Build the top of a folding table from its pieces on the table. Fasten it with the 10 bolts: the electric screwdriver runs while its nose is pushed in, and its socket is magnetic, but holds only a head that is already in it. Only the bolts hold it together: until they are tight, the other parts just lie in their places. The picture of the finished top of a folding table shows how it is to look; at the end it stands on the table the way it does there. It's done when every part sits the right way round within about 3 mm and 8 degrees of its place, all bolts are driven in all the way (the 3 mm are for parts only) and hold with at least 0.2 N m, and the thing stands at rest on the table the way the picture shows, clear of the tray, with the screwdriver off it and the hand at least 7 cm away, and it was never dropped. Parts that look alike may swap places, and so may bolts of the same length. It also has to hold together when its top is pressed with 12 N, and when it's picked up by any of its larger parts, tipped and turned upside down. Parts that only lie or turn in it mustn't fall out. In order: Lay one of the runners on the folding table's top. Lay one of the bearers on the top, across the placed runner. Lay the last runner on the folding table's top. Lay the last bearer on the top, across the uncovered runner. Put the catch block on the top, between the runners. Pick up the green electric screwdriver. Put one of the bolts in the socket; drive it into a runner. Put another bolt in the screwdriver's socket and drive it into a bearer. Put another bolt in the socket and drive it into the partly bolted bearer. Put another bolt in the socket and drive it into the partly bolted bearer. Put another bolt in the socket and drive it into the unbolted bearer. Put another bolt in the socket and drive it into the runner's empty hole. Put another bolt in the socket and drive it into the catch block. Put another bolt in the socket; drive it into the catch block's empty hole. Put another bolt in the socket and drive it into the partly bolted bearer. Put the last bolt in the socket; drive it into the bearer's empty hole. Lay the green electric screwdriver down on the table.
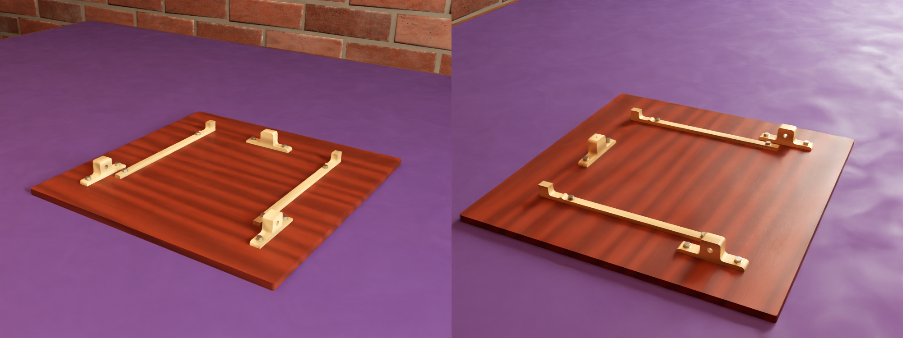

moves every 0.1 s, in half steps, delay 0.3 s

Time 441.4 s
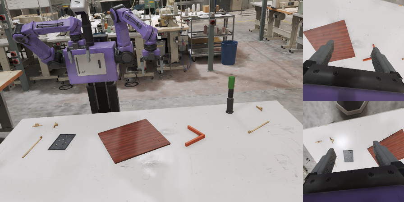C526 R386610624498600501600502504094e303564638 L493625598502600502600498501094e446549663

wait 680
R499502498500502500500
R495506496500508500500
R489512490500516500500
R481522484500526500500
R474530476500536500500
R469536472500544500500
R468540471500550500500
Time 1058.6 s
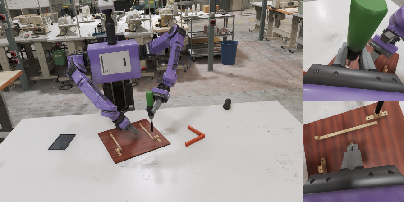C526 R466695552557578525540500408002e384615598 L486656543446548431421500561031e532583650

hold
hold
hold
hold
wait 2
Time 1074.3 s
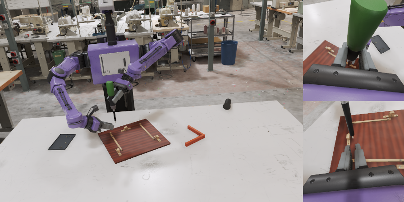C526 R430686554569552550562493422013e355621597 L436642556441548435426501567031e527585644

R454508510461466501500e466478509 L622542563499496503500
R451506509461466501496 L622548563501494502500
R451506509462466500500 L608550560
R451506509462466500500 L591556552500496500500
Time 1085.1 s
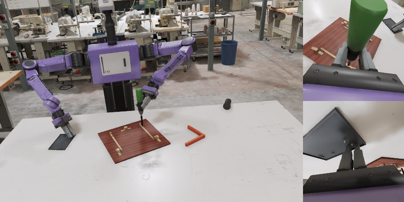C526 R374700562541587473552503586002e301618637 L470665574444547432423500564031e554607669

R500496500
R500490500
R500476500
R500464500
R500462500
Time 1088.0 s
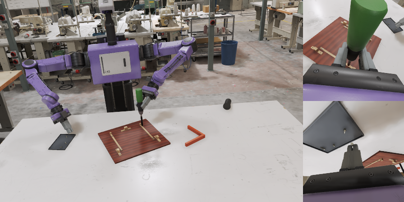C526 R373693562540587473552503585002e300618640 L470666574444547432423500564031e554607669

hold
hold
hold
hold
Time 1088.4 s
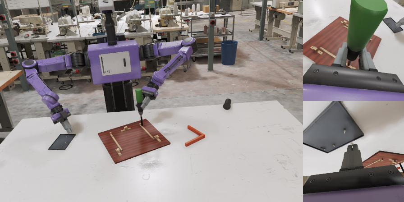C526 R373692562540587473552503585002e300618640 L470666575444547432423501564031e554607669

hold
hold
hold
hold
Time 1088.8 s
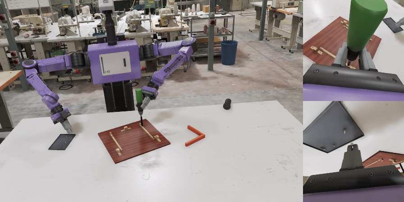C526 R373693562540587473552503585002e300618640 L470666575444547432423501564031e554607669

hold
hold
hold
L500498500
L502500499
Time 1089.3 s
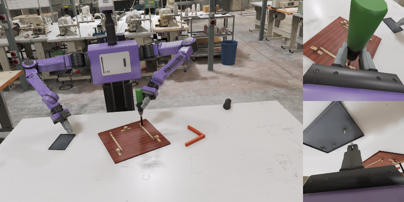C526 R373693562540587473552503585002e300618640 L470666575444547432423500564031e554607669

hold
hold
L500498500
hold
hold
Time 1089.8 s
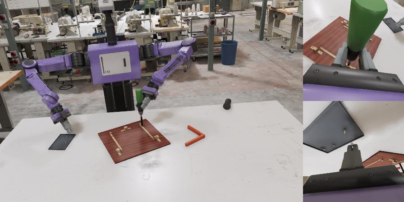C526 R373693562540587473552503585002e300618640 L470666574444547432423500564031e554607668

hold
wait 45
R501488502 L501502502
R506472501 L501510502
R517464504507506503500 L501514502
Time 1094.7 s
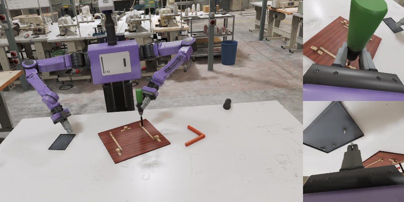C526 R373693562540587473552503585002e300618640 L470666574444547432423500564031e554607668

R532464510517516504500 L501514502
R549476514525524506500
R563488518530532507500e533466439 L500512500
R569496521532534510500
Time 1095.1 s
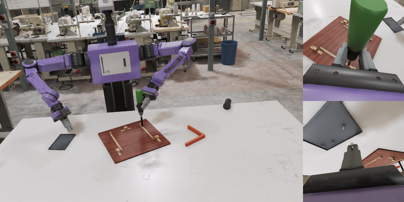C526 R375688562539588474554501584002e300617639 L470667575444547432423501564031e554609668

R573500523534536509500
R574502525534536509500
R574500525534536509500 L502510499
R573502523534536509500
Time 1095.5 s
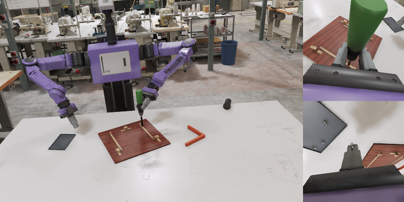C526 R387687566530594484570489571002e306611629 L470667575444547432423501564031e554609668

R572502521534536509500 L501510497
R575502522536536508500
R575502522536536508500 L499510498
R576502524536536508500e579480449
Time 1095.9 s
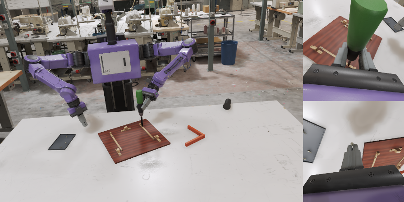C526 R396687569524597495581482555002e316605618 L470667575444547432423500564031e555609668

R576502524534536509500 L499510498
R576502524534536509500
R577500525534536509500 L499510498
R577500525536536508500
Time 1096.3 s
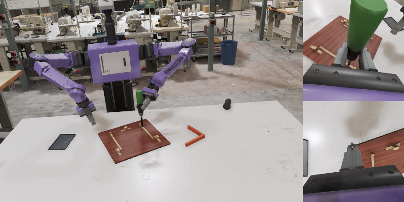C526 R408688572520598510591478534002e329601609 L470668574444547432423500564031e554609668

R577496525536536508500e573502469
R576496524535536507500
R576496524534536509500
R575496522534536509500 L499510498
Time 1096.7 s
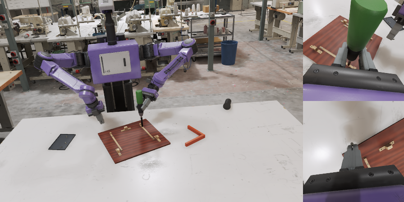C526 R419688576518595524597479512002e342599604 L470668574444547432423500564031e554609668

R578496522534536509500
R576496521534536509500e563522484
R575496522535536507500
R575496522535536507500
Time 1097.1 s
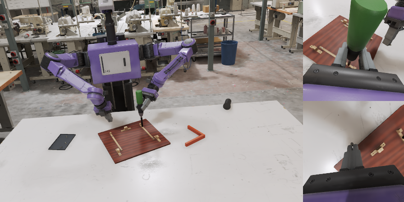C526 R431688579519591538598484489002e353600600 L470668574444547432423501564031e554609668

R575496522533534508500
R570506518530532507500
R559524515525526506500
R541544510517518504500
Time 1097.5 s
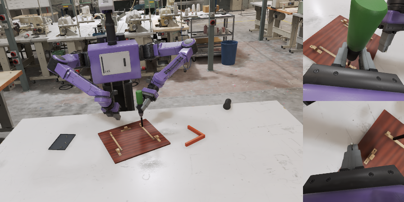C526 R442687583524583550594492468002e362604598 L470668574444547432423501564031e554609668

R525558506
R511558503506506501500 L499508498
R504548500
R501536497500502500500
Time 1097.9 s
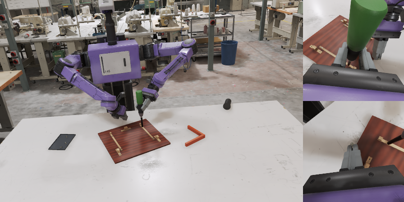C526 R449693585527578556590499457002e370610597 L470668574444547432423500564031e554610668

R501528497
R501520497 L500508500
hold
hold
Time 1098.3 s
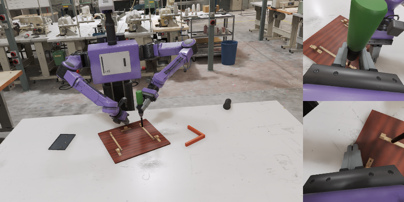C526 R450700585528578556590500456002e371614597 L470668574444547432423500563031e554610668

hold
hold
hold
hold
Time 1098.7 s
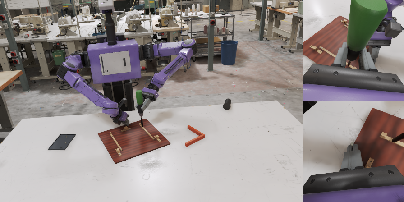C526 R450700585528578556590499456002e372614597 L470668574444547432423501564031e554610668

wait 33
L499506498503498501500
L501500497503494501500
L499488498
L500474500
R499500498e493502500 L500458500
R498488501 L501438502500498500500
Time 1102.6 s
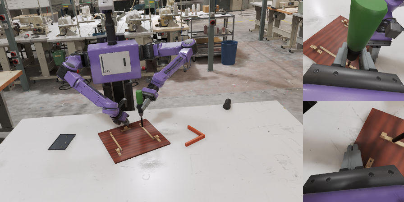C526 R450700585528578556590499456002e372614597 L470667574445547431422500562031e554610668

R497476502 L498436501
R497466502 L498442501
R498468504 L499458503
R499480503
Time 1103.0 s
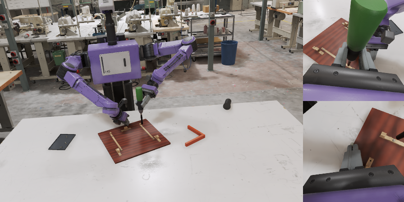C526 R450698585528578556590500456002e371614597 L470659574446548430421500561031e554604670

hold
hold
hold
hold
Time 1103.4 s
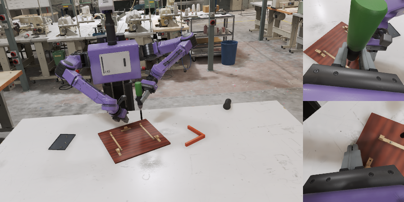C526 R450695585528578556590500456002e370611597 L470655574446548430421500561031e553600671

hold
R500500500
hold
hold
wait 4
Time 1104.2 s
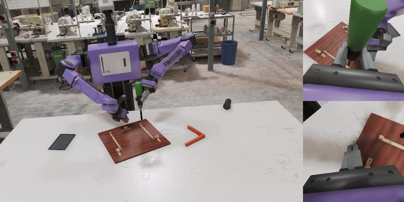C526 R450695585528578556590500456002e370611597 L470655574446548430421500561031e553600671

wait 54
R499488498 L498488501
R497476495502502499500 L494476499
R489466479503508498500 L478466490
R479464459507518493500 L459460479500498500500
R468468433513526490500 L437458466
R460474412516534488500 L419456456500496500500
R455476401518536487500e461536498 L409454453498494501500
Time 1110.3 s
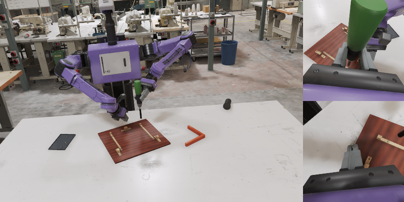C526 R449691583531577556588499452002e368609597 L468651573446548430421500561031e551596669

R454476399518538487500 L405454453498494501500
R457476409515534486500 L407454456498494501500
R464480423513530490500 L408454458498494501500
R473484441509524492500 L415458458
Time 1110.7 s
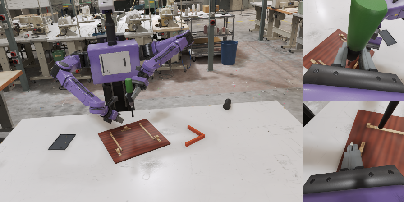C526 R442687569546569555578499437002e362614596 L455645566449548429419500559031e544592657

R481490458507516493500 L422466461498496501500
R489494474504510495500 L439486467498496501500
L456508478
L475522487
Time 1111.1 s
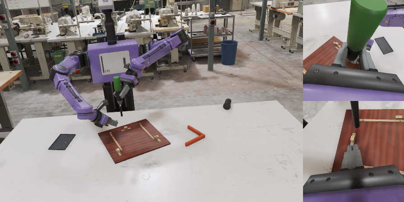C526 R437684558557563552568499427002e360617596 L441639559450548428418500557031e533588647

L490528495
L497522499
hold
R500498500
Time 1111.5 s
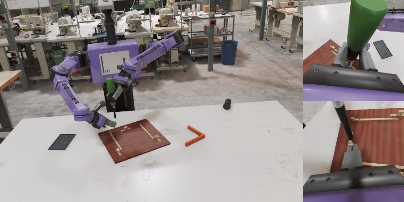C526 R436684556559562552566499425002e360618596 L436642556451548427417500556031e529590642

hold
hold
hold
hold
L500496500
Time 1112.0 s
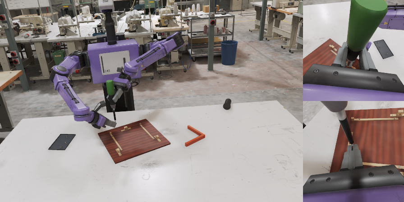C526 R436684556559562552566499425002e360618596 L436643556451547427417500555031e529592641

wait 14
L501500502
L499502503
L499506503500498500500
hold
L498504501
L500504500
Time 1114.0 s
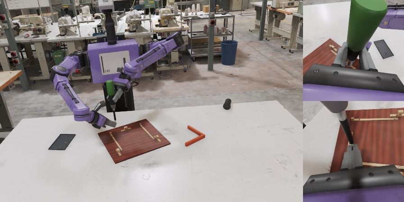C526 R436684556559562552566499425002e360618596 L436644556451547427417500555031e529592641

L500506500
L500506500
L501506502
hold
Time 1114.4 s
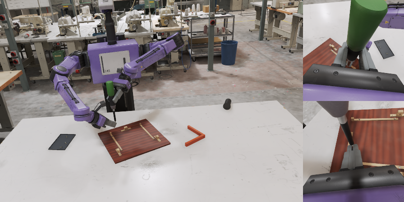C526 R436684556559562552566499425002e360618596 L435645556452548426416500555031e529593640

hold
hold
hold
hold
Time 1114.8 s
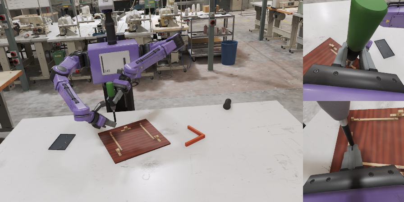C526 R436684556559562551566499425002e360618596 L436646556452548426416500555031e529593640

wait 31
R500498500500500500515
R501498502500500500511
hold
R492504495 L500494500
R480510487 L500490500
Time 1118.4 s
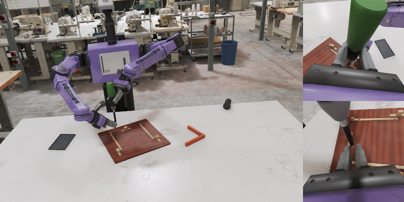C526 R437684556559562551566499425013e360618596 L436646556452548427416500555031e529593640

R463516483494494501500 L500480500
R448518485485484502500 L499466503
R438516491476476503500 L512472516498504501500
R434512501469468503500 L534492540498508501500
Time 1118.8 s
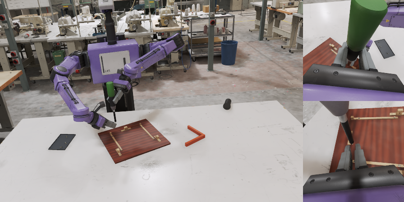C526 R434685555559563551567499425013e360619596 L436645556452548426416500555031e529593640

R433508506464464503500 L557522561498512501500
R433506509463462504503e450470510 L573544575500514500500
R431506510463462504500 L571558573500512500500
R431508510463464504496 L561566564500512500500
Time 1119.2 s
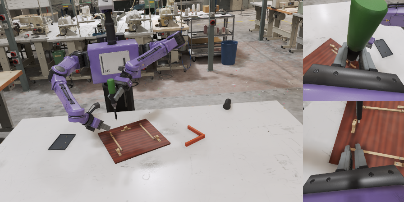C526 R423687554549572549578488439013e356617597 L441644562449547428419500558031e534592645

R431508510464462503500 L541568547
R433508509465462505497 L526572531500506500500
R433508509465462505500 L515566517
R433508506464462506500 L508556509
